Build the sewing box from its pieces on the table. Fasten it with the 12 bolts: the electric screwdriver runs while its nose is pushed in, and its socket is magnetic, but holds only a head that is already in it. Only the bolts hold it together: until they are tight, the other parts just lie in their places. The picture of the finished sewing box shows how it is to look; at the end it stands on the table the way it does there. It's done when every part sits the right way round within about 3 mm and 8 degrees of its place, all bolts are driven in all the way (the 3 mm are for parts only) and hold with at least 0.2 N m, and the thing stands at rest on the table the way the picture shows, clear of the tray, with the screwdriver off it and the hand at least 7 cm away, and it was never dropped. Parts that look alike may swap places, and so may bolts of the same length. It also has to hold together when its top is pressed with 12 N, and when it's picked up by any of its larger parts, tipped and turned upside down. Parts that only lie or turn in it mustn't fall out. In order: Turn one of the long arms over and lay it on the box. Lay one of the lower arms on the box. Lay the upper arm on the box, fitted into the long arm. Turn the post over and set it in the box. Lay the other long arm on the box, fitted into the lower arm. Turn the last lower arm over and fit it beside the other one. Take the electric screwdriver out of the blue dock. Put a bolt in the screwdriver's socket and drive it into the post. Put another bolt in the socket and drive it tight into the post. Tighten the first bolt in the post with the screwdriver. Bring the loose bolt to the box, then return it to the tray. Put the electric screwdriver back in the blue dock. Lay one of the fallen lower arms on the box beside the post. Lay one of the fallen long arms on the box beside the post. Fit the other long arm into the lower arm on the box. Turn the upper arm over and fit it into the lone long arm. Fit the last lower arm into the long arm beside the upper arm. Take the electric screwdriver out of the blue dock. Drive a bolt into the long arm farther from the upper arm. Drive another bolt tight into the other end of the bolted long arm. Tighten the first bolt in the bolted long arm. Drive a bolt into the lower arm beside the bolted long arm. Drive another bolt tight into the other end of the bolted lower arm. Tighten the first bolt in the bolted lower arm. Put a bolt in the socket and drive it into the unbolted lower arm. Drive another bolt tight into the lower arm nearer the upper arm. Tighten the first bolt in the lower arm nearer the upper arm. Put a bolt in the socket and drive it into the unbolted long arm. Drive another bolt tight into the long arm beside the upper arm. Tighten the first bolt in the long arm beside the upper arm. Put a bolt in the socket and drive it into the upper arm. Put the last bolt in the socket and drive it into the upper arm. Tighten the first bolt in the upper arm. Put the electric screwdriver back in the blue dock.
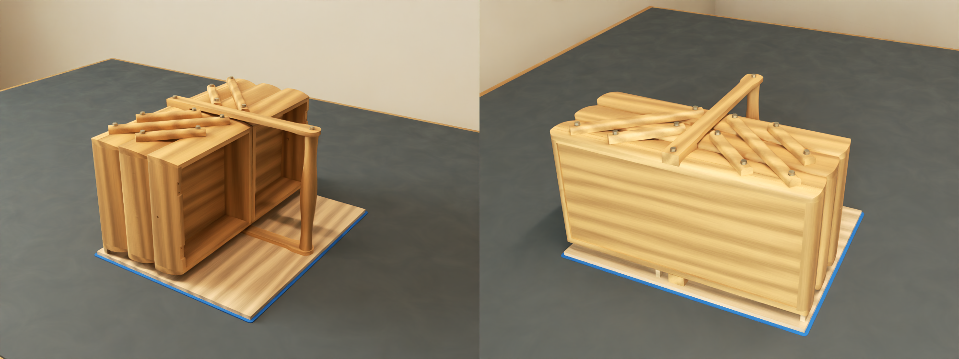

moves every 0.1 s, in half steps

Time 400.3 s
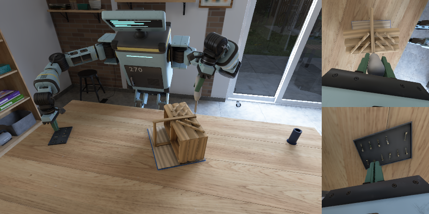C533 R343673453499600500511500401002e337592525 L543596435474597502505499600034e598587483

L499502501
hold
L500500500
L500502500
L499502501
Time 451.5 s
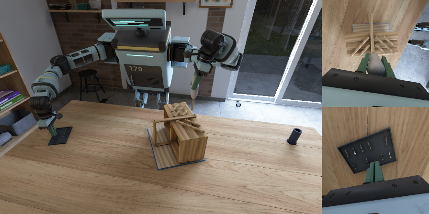C533 R345673442499600499506500400002e344594515 L540593435474597502505500600034e598577484

L518508505
L504506499
hold
L500498500
hold
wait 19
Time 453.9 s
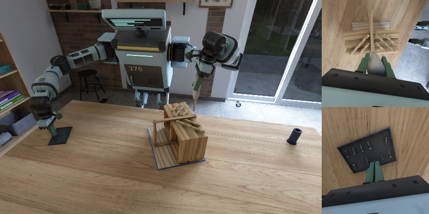C533 R345673442499600499506500400002e344594515 L541594435474597502505499600034e600578485

L506504500
L510512499
L510518499
L504518499
L500516500
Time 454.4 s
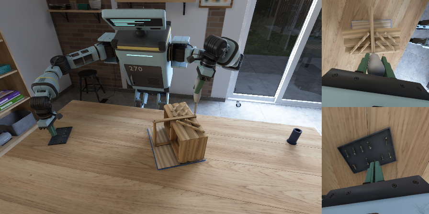C533 R345673442499600499506500400002e344594515 L543598435474597502505499600034e601579487

L499512501
L500510500
L500508500
L500508500
L500510500
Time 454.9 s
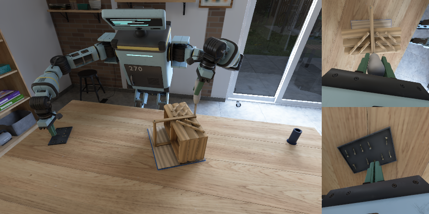C533 R345673442499600499506499400002e344594515 L543600435474597502505500600034e602580488

L500512500
L500512500
hold
L500510500
hold
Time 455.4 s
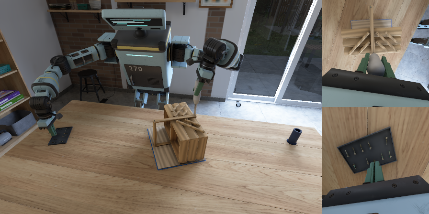C533 R345673442499600499506500400002e344594515 L543601435474597501505500600034e602580488

hold
L501510499
hold
hold
L500510500
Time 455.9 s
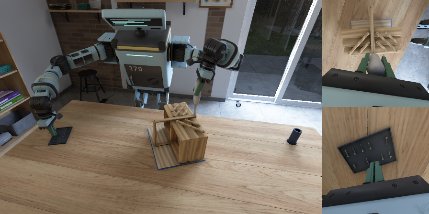C533 R345673442499600499506500400002e344594515 L543601435474597502505500600034e602580488

hold
hold
L500510500
hold
hold
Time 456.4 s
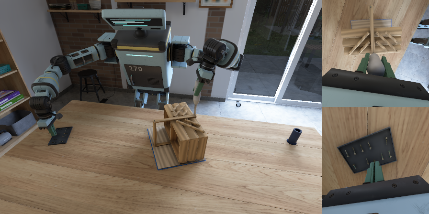C533 R345673442499600499506499400002e344594515 L543601435474597501505500600034e602580488

hold
L500510500
hold
L500512500
hold
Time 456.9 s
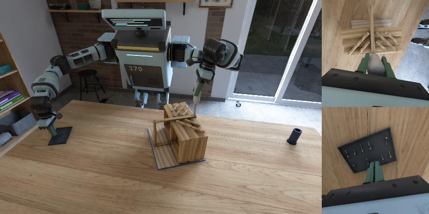C533 R345673442499600499506499400002e344594515 L543601435474597501505500600034e602580488

hold
hold
hold
hold
L501510499
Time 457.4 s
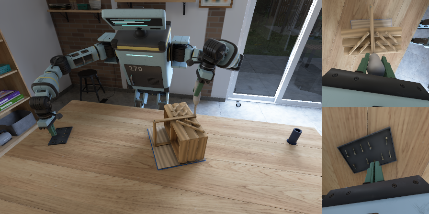C533 R345673442499600499506499400002e344594515 L543602435474597501505500600034e602580488

hold
hold
hold
hold
hold
hold
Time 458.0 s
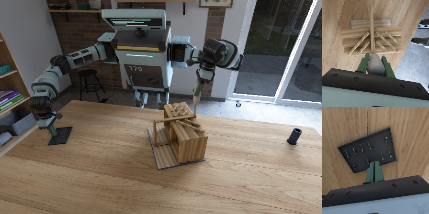C533 R345673442499600499506499400002e344594515 L543602435474597501505500600034e602580488

hold
hold
hold
hold
hold
R504496499500500497500 L500504500
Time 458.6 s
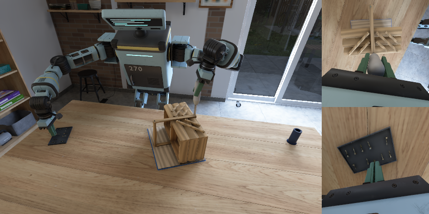C533 R345673442499600499506499400002e344594515 L543602435474597501505500600034e602580488

R508488500500500494500 L500496500
R521478499500500489500 L501484499
R537470498502500482500 L500468497
R552462497500500475500 L493454498
R565458498502500468500 L483444502e483476480
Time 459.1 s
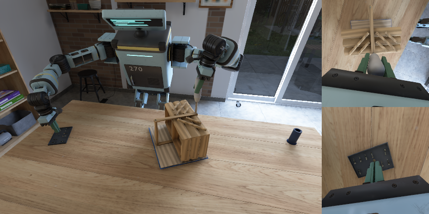C533 R355665441516599500506499400002e343592516 L543597435478598504505497600034e600579486

R572462500502500465500 L455456505
R575466500501500463500 L431466506
R578468497501500463500 L412476507
R579472496501500463500 L407482507
R582472496501500463500 L402484508
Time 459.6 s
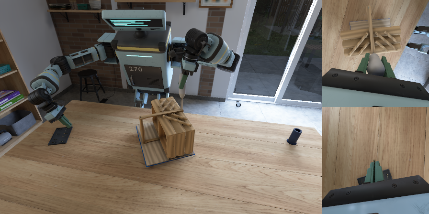C533 R376656441548588502506499400002e344594516 L522592436477597503505498600034e591576476

R581474497502500465500 L405484508
R582472499501500463500e510512493 L405484508e444486462
R582474499501500463500 L405486508
R581474497501500463500 L404486509
R581480500502500465500 L404488509
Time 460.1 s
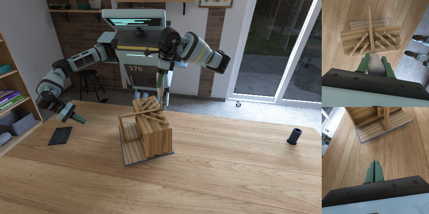C533 R399649441575567504506500400002e347599514 L496591437477597502505499600034e573573464

R579476499501500463500 L405484508e433482473
R579474499501500463500 L405484508
R578474497499502465500 L407484507
R578476497502502465500 L405488508
R578472497501500463500 L405484511
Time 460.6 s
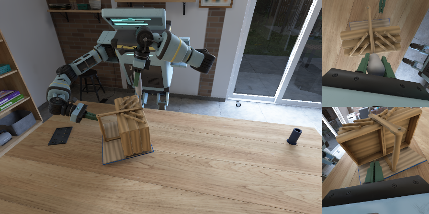C533 R421642440592538504505500400002e352607512 L469590439477597502505499600034e552569456

R578470497499500465500 L405484511e424480493
R575470500501500466500 L405484508
R575468500501500466500 L405484505
R576470501499498470500 L408490505
R559466498499500476500 L432504507
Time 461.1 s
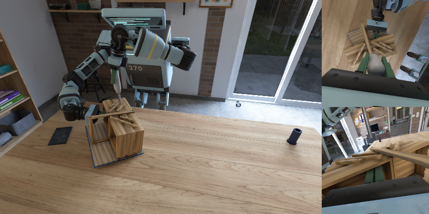C533 R440635440599509505505500400002e360617509 L444588440474597502505499600034e529565455

R541466497499502482500 L456506506
R525480500 L480506502
R514490503 L494504500
hold
hold
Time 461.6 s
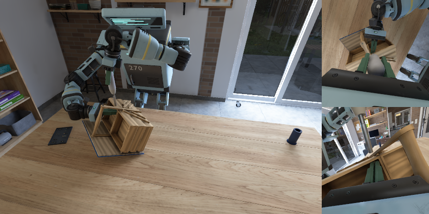C533 R444631440600504504504499400002e362618509 L440589440474597502505500600034e523565456

hold
hold
L501498501
hold
hold
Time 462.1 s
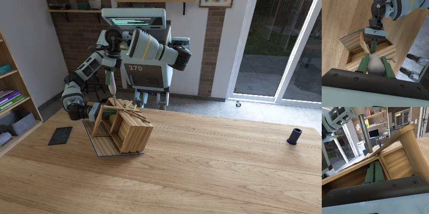C533 R444631440600504504504499400002e362619509 L440589440474597502505499600034e523565456

hold
hold
hold
hold
hold
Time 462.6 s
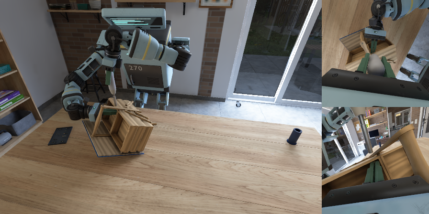C533 R444631440600504504504499400002e362619509 L440589440474597502505499600034e523565456

hold
hold
hold
hold
hold
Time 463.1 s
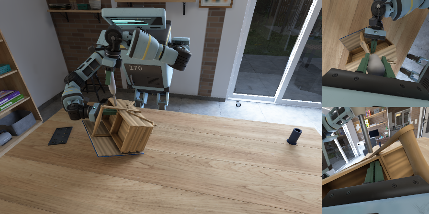C533 R444631440600504504504499400002e362619509 L440589440474597502505499600034e523565456

hold
hold
hold
hold
hold
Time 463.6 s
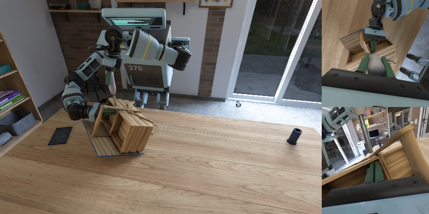C533 R444631440600504504504499400002e362619509 L440589440474597502505499600034e523565456

hold
hold
hold
hold
hold
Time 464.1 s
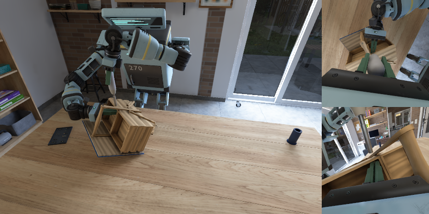C533 R444631440600504504504499400002e362619509 L440589440474597502505499600034e523565456

hold
hold
hold
hold
hold
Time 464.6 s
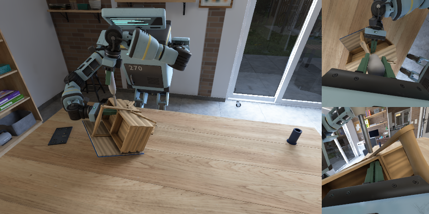C533 R444631440600504504504499400002e362619509 L440589440474597502505499600034e523565456

hold
hold
hold
hold
hold
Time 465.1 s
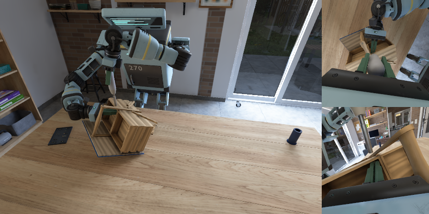C533 R444631440600504504504499400002e362619509 L440589440474597502505499600034e523565456

hold
hold
hold
hold
hold
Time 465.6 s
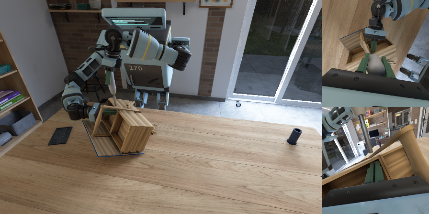C533 R444631440600504504504499400002e362619509 L440589440474597502505499600034e523565456

hold
hold
hold
hold
hold
hold
hold
hold
hold
hold
hold
hold
hold
hold
hold
hold
hold
hold
hold
hold
hold
hold
hold
R501500501500498497500
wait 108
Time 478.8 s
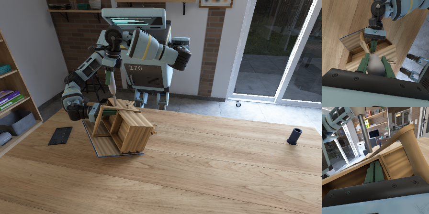C533 R444631440600504504504500400002e362619509 L440589440474597502505499600034e523565456

L501492501
L501482501
L500470500
L501464501
L504460501
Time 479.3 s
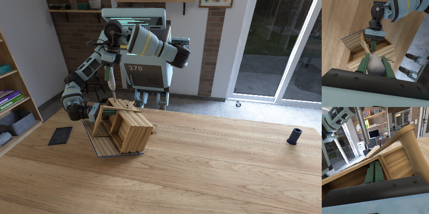C533 R444631440600504504504500400002e362619509 L440583440474597502505499600034e522562457

L514462497
L534474492
L555484488
L572492486
L582498485e575502494
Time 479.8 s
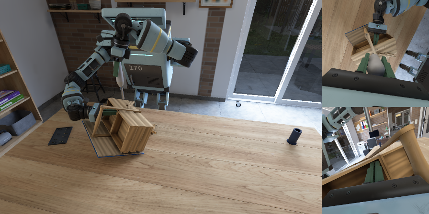C533 R444631440600504504504500400002e362619509 L453578438474597502505500600034e530561456

L587502483e585490502
L588500482
L589498483
L588504482e572510508
L588498482
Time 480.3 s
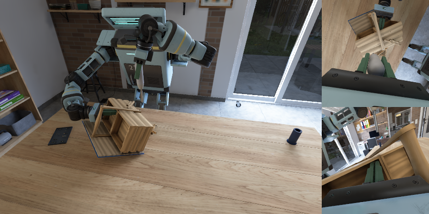C533 R444631440600504504504500400002e362619509 L477579433474597502505500600034e552562458

L588498482e572498520
Re500502500 L588500482e570492524
L589500483
L589506483
L587494483
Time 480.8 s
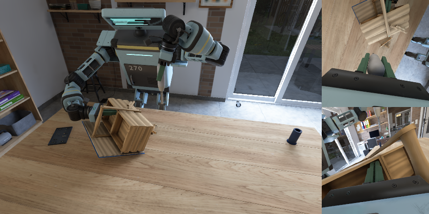C533 R444631440600503505505499400002e362619508 L501579429474597502505500600034e571563464

L587502483e553508527
L587500483
L584500483
L578502486
L561498488e531494523
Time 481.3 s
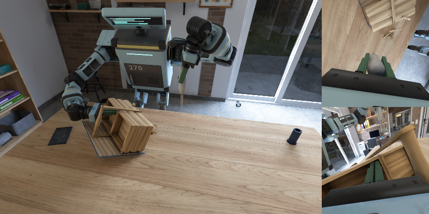C533 R445631440600503505505500400002e363618508 L524580425474597502505499600034e583566471

Re499504501 L537498492
R501498501 L517498498e510488510
Re496508501 L506502500
Le501486504
hold
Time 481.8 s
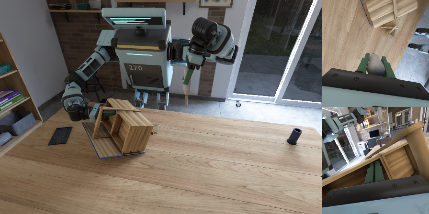C533 R445632440600504505505500400002e363619509 L527580424474597502505499600034e586565473

L499490501
hold
hold
hold
hold
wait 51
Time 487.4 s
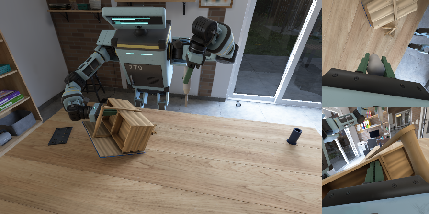C533 R445631440600503505505500400002e363618509 L527580424474597502505499600034e586564474

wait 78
R500500500
R499500499500502497500
R496500499501502496500
R494500497
R493502496503500497500
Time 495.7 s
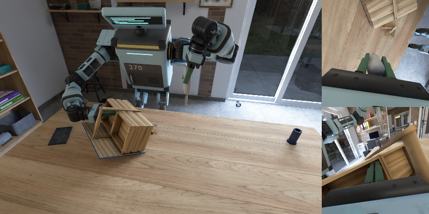C533 R443632439600501504504500400002e363619509 L527580424474597502505499600034e586564474

R493502496503500494500
R493502496
R493502496501500496500
R493500496501502496500
R494500497501502496500
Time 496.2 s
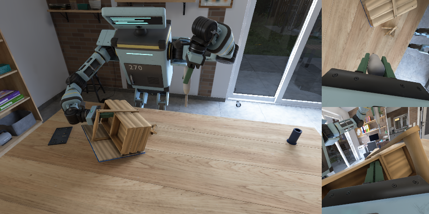C533 R441633437600498503503503400002e365620508 L527580424474597502505499600034e586564474

R494500497501500496500
R493500496501500496500
R493502496503500497500
R494502497504500496500
R494502497503502494500
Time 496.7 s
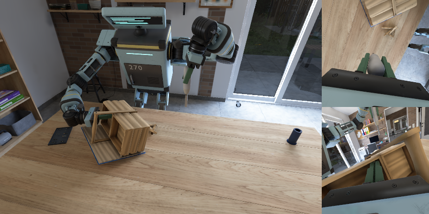C533 R439634436600494502503505400002e366621508 L527580424474597502505499600034e586564474

R493502496501502496500
R493502496501500496500
R494502497501500496500
R494502497501502496500
R494502497501500496500
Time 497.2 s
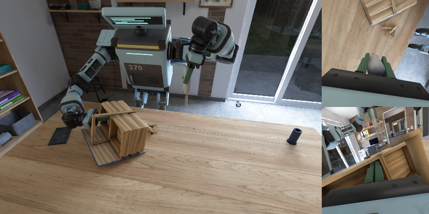C533 R437635435600491501502507400002e367622508 L527580424474597502505499600034e586564474

R493502496501500496500
R493502496501502496500
R493502496503502494500
R494502497503500494500
R496502496501500496500
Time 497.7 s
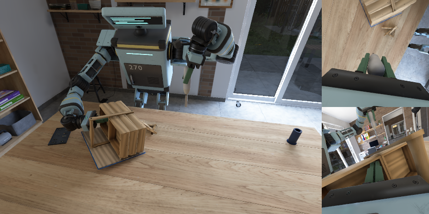C533 R435637433599487500501510400002e369623507 L527580424474597502505499600034e586564474

R496502496501500496500
R493502496501502496500e501508499
R493502496501502496500
R494502497501500496500
R494498497501500496500
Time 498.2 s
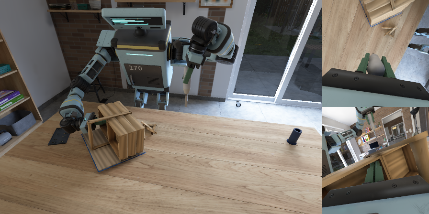C533 R433639432599484499501511401002e371624506 L527580424474597502505499600034e586565473

R494500497501502496500
R494500497501502496500
R496500496501500496500
R497500497501500496500
R497500497501500496500
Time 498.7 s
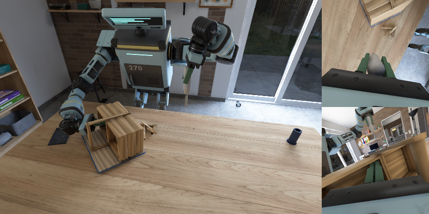C533 R431640431598482498500513401002e373625505 L527580424474597502505499600034e586565473

R497500497
R499500499500500497500
R499500499501502496500
R496500499
R496500499
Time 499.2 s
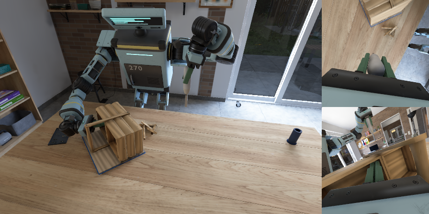C533 R430641430598480497500514401002e375625504 L527580424474597502505499600034e586565473

R496500499500500497500
R497500500501500496500
R499500499501500496500
R499500499501500496500
R497500500
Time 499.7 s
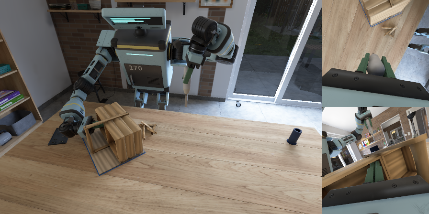C533 R429642429597478497500516401002e377625503 L527580424474597502505499600034e586565473

R496500499500502497500
R496502499500502497500
R496504499501500496500
hold
R500506500
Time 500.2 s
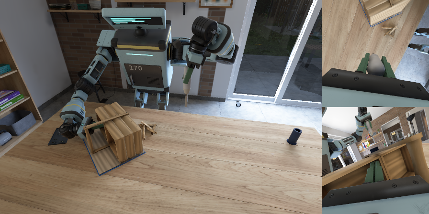C533 R429642429597475496500516401002e379625501 L527580424474597502505499600034e586565474

R499506501
R500506500
R500506500
R500504500
R501504501
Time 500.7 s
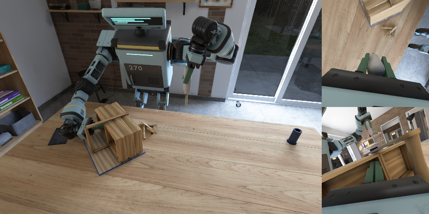C533 R428644429597476496500516401002e381625501 L527580424474597502505499600034e586565473

hold
hold
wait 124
R497500500
R496500501
R491498503
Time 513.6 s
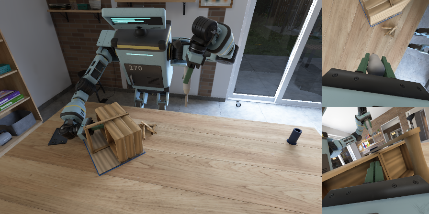C533 R428644429597476496500516401002e381625501 L527580424474597502505499600034e586565473

R486498505
R481498507
R481500507
R481500507
R481498507
